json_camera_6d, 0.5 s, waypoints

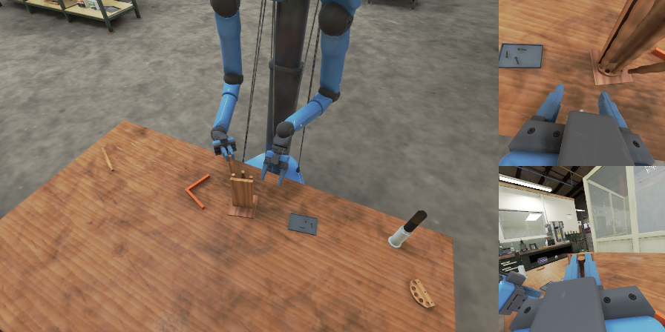R -80 -39 1042, 29 50 -81, -95 24 -20, 13. L 94 62 1113, -26 95 15, -91 -29 29, 68. Base. Camera 1724, -1 -65 -76
{"right": {"position": [-0.080, -0.039, 1.042], "rotation": [-0.095, -0.833, -0.545, -0.951, 0.238, -0.198], "gripper": 0.013}, "left": {"position": [0.094, 0.062, 1.113], "rotation": [-0.320, 0.067, -0.945, -0.912, -0.292, 0.288], "gripper": 0.068}, "base": [0.000, 0.000, 0.000]}

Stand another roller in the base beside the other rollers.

{"right": {"position": [-0.076, -0.037, 1.042], "rotation": [-0.106, -0.851, -0.515, -0.949, 0.241, -0.203], "gripper": 0.000}, "left": {"position": [0.094, 0.062, 1.113], "rotation": [-0.320, 0.068, -0.945, -0.912, -0.291, 0.288], "gripper": 0.068}, "base": [0.000, 0.000, 0.000]}
